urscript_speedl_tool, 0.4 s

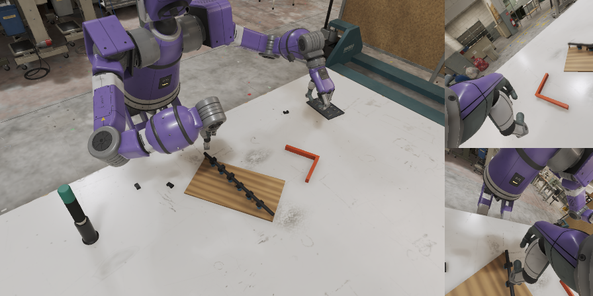R -50 691 750, 0 100 -1, -7 1 100, 19, tips 17 23 106, 17 70 107, 7 44 74, -10 40 66. L 343 664 919, 0 100 0, -46 0 89, 20, tips 16 -23 106, 17 -71 107, 6 -44 74, -10 -41 66. Base. Camera 1596, 0 69 72, 100 -1 0

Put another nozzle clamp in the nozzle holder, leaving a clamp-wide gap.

speedl(in_tool([0.097, -0.035, 0.084, -0.01, 0.00, -0.71]), a=5) # right
rq_move(206) # right
set_thumb([0.000, 0.000, 0.000]) # right
set_index([0.000, 0.000, 0.000]) # right
set_middle([0.000, 0.000, 0.000]) # right
set_ring([0.000, 0.000, 0.000]) # right
speedl(in_tool([0.000, 0.000, 0.000, 0.00, 0.00, 0.00]), a=5) # left
rq_move(202) # left
set_thumb([0.000, 0.000, 0.000]) # left
set_index([0.000, 0.000, 0.000]) # left
set_middle([0.000, 0.000, 0.000]) # left
set_ring([0.000, 0.000, 0.000]) # left
set_base([0.000, 0.000, 0.000])
